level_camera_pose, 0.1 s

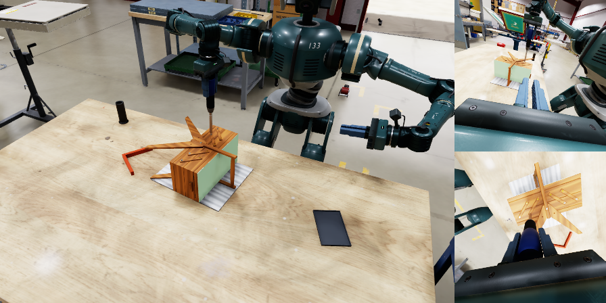R -55 514 1013, 0 100 0, -59 0 -81, 35. L 378 555 838, -90 13 43, 43 0 90, 9. Base. Camera 860, 1 61 79, 100 -1 0
R486629503500600500441500419035 L595639460410513543543500590009 B500500500

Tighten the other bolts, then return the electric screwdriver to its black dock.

R487630503500600500442500418001 L595639459410513543543500590010
